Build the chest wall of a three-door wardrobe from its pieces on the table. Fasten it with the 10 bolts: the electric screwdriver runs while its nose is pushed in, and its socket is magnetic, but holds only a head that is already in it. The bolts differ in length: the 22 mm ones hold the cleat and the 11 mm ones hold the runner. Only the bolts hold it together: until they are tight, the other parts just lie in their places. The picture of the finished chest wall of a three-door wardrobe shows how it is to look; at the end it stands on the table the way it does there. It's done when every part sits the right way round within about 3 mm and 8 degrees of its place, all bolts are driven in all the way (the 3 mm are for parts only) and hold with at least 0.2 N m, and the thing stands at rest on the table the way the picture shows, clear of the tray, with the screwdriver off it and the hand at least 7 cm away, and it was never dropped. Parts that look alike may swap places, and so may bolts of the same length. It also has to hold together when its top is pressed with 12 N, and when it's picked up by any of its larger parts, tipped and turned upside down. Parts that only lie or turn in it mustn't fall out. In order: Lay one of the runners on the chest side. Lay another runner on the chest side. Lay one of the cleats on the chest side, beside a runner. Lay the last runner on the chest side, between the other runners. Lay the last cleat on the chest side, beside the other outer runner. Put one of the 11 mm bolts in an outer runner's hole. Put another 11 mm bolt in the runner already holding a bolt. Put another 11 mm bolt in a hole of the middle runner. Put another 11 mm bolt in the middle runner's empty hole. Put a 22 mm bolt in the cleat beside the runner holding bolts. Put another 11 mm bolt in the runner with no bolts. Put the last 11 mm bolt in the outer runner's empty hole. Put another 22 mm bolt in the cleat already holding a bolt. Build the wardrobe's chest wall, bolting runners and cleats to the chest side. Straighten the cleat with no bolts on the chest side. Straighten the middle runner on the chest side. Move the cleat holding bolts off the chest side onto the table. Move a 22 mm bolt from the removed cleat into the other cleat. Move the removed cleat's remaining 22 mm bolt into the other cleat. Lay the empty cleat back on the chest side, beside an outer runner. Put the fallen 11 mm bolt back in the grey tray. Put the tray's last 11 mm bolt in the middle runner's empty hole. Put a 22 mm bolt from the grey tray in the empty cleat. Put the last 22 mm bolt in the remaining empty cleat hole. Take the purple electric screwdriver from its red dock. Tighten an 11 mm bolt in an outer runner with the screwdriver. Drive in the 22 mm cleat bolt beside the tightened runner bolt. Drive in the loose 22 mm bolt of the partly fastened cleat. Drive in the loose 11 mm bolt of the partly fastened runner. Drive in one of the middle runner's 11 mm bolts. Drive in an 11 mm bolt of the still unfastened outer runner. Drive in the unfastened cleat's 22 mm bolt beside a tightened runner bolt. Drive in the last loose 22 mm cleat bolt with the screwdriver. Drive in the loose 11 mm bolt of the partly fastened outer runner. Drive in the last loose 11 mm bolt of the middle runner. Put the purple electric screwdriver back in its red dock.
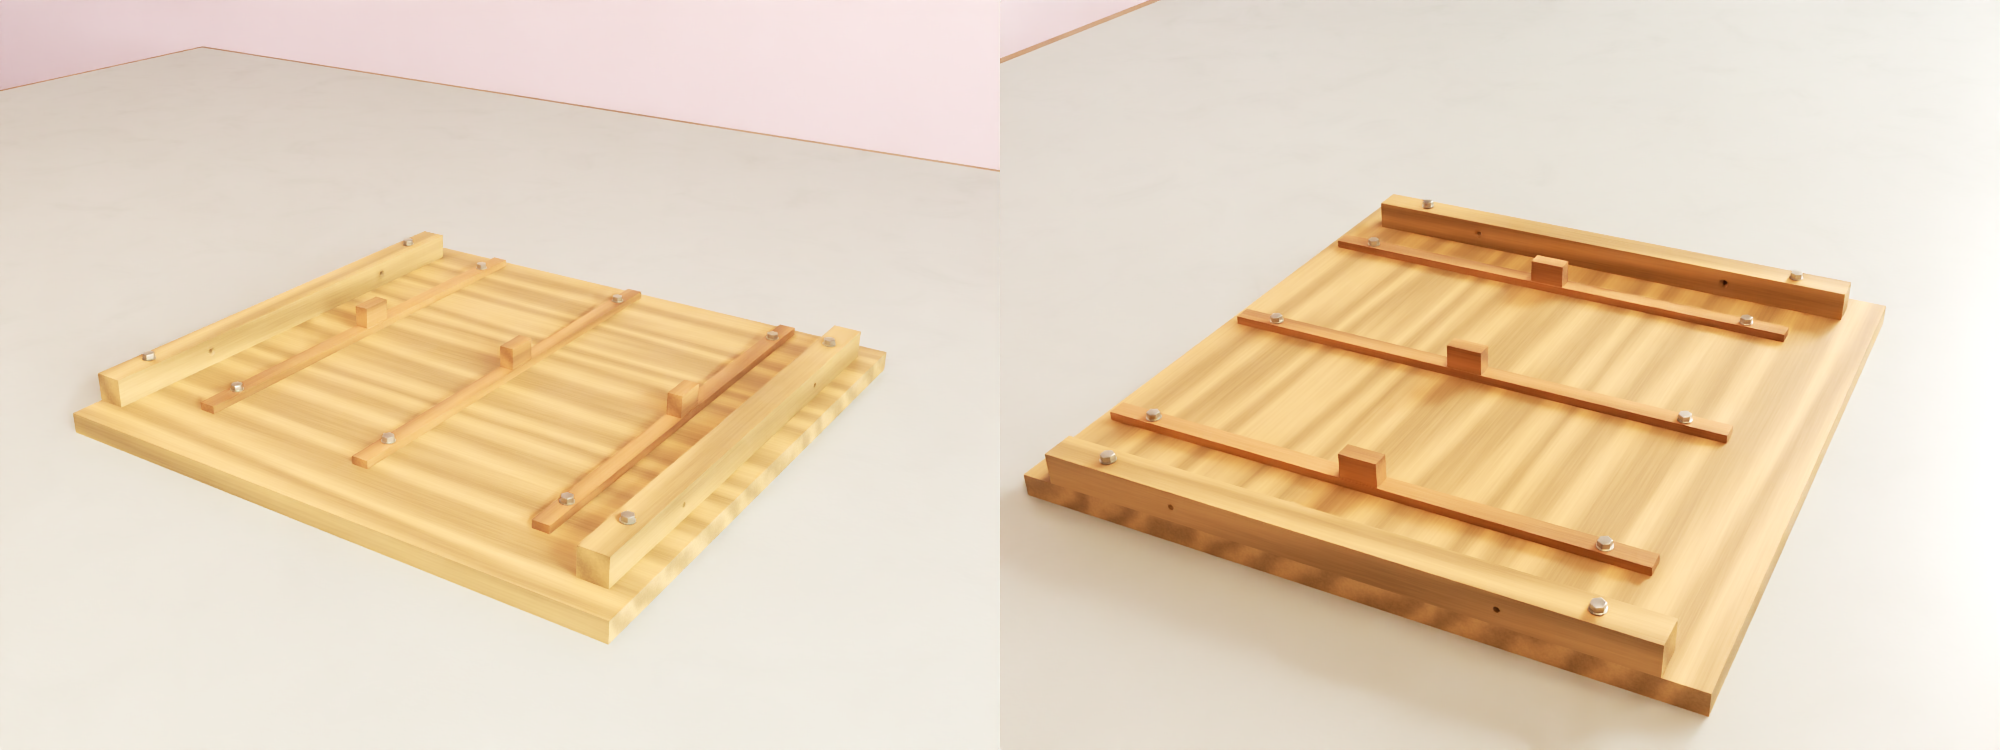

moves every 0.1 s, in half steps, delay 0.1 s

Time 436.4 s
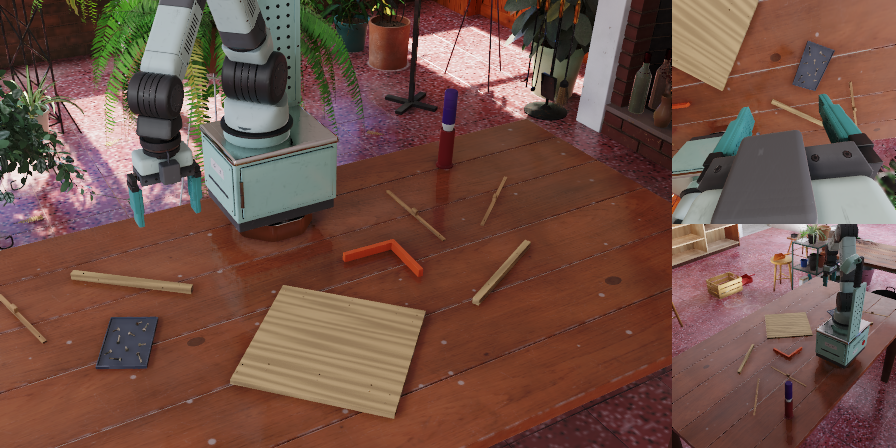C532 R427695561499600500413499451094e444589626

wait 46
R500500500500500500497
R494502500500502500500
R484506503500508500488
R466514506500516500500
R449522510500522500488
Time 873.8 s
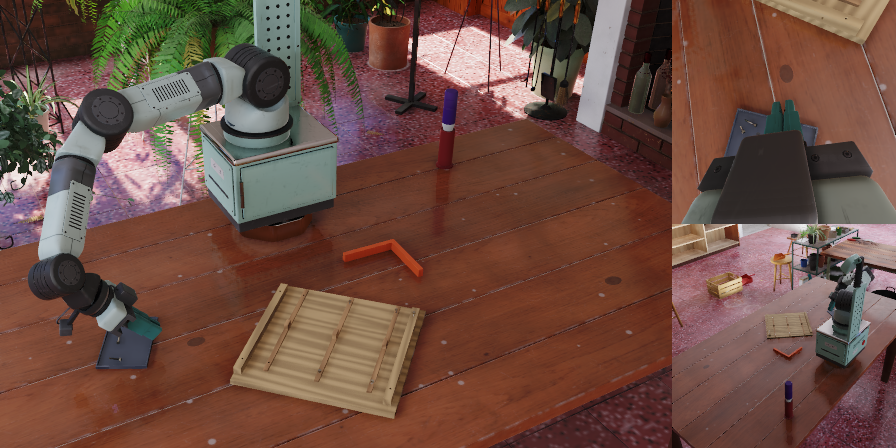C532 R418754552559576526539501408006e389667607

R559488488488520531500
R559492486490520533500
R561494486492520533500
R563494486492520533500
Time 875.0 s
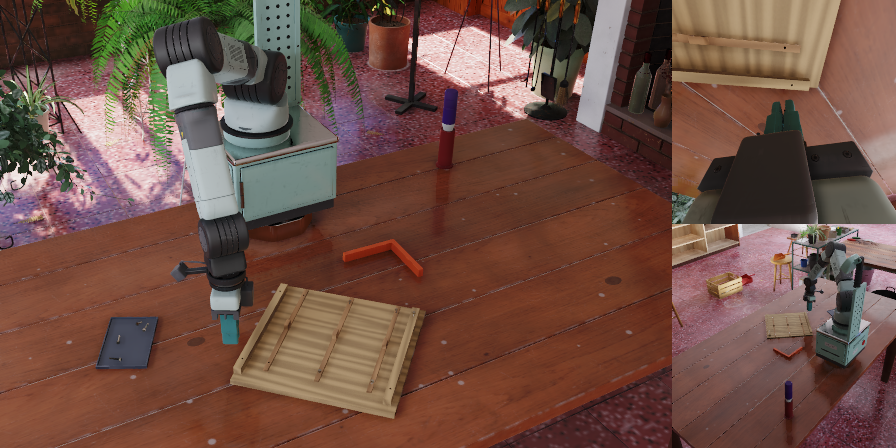C532 R455751543498600500497500400006e440627589

R559510490504520534500
R559514490504518534500
R555516488506518534500
R553520488506516530500
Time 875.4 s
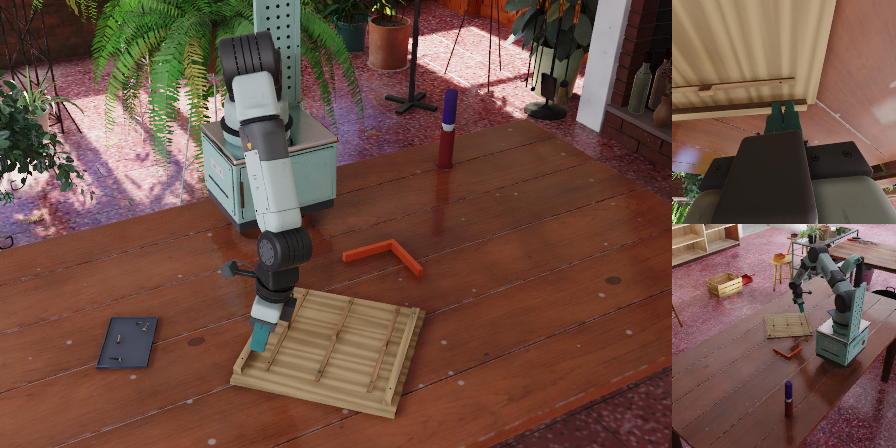C532 R468753540474596504483500401006e466632585

R537520491506512522500
R524522494503508514500
R512518497
R504510500500502502500
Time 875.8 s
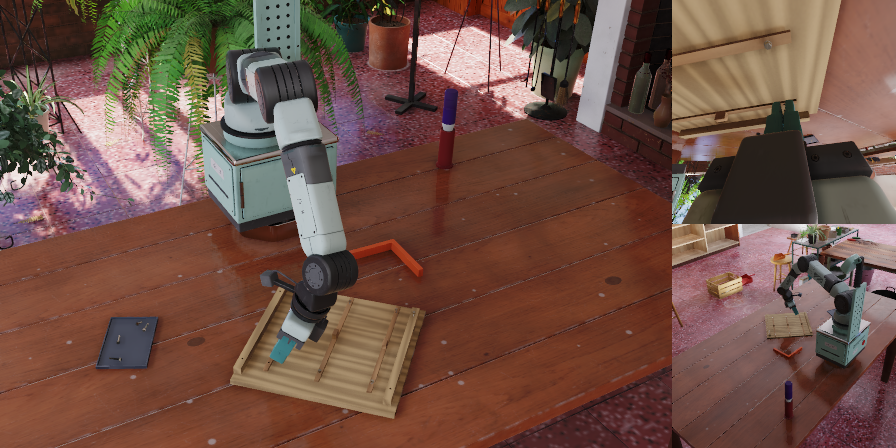C532 R476757538459590511474500403006e480644583

hold
hold
hold
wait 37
R492502501
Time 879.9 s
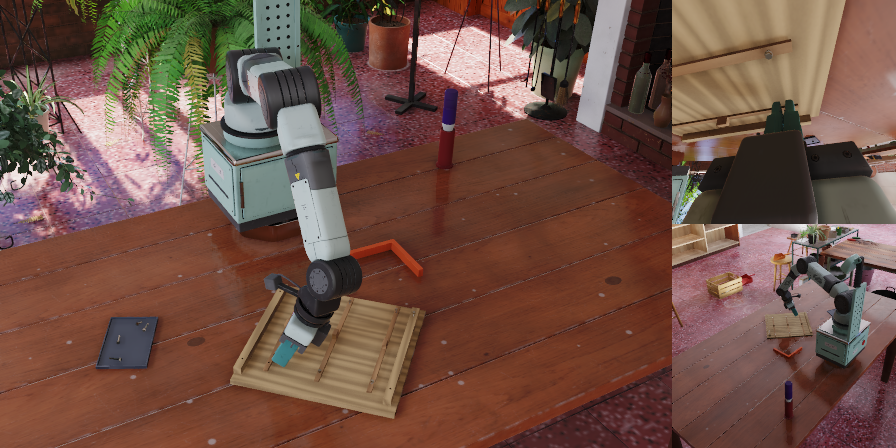C532 R477758538458590511473499404006e481645583

R486504503
R482506505
R486508505
R490506503
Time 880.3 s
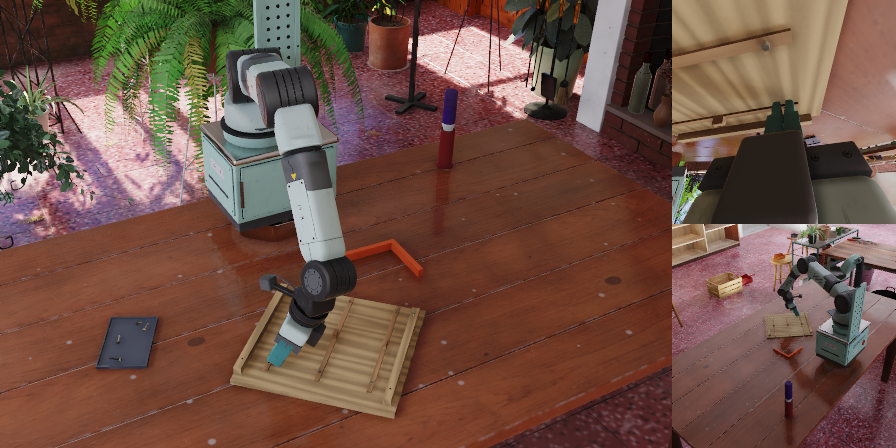C532 R474759539458590511473500404006e480645583

hold
hold
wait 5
R502498500500496500500
R502498500500492498500
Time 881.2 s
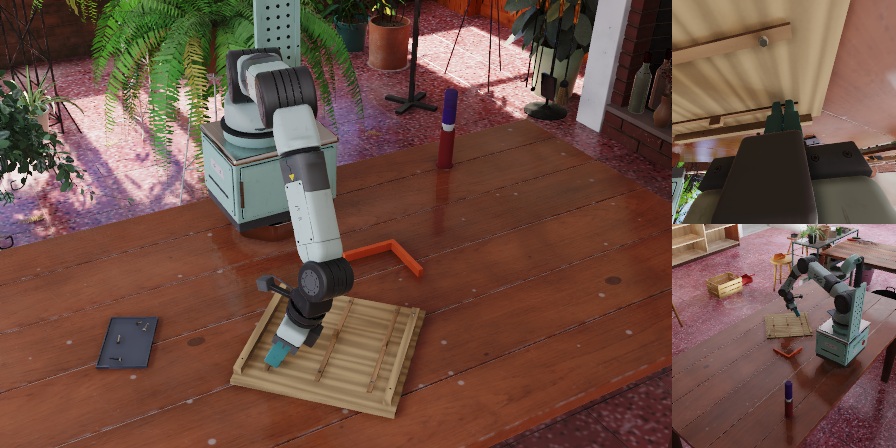C532 R473760539458590511473500404006e479645582

hold
hold
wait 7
R500502500
R500504500
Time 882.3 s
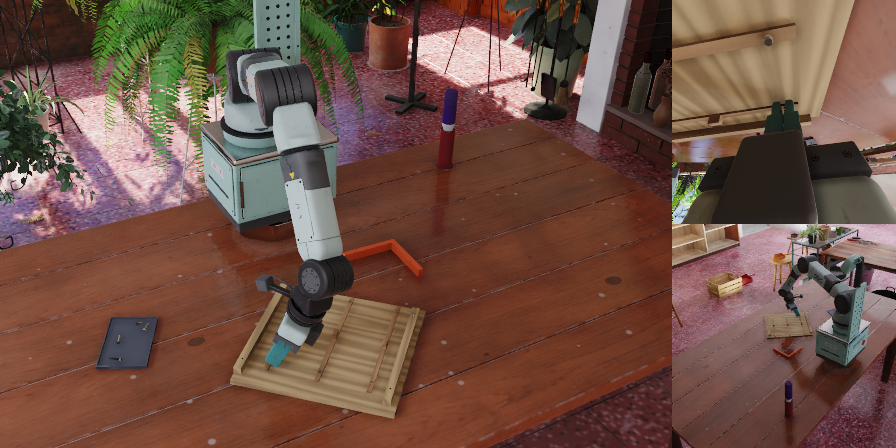C532 R474759539458590510476500403006e479644583

R500504500
hold
R500502500
R500504500
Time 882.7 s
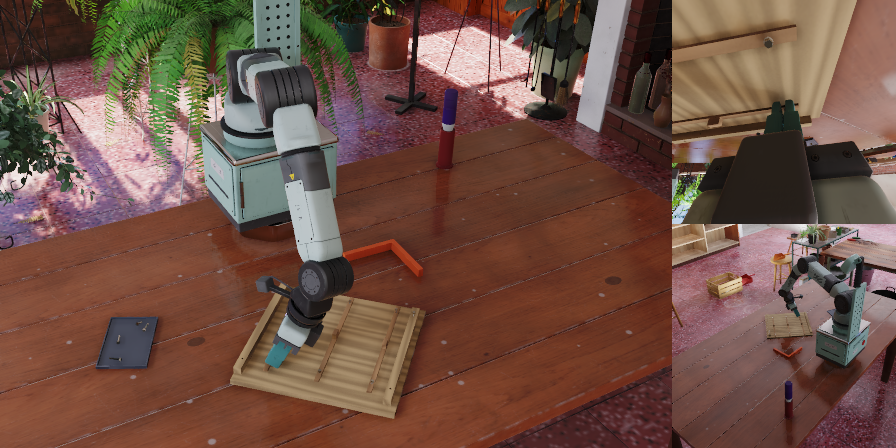C532 R474760539458590510476500403006e479645583

R500504500
R500504500
hold
hold
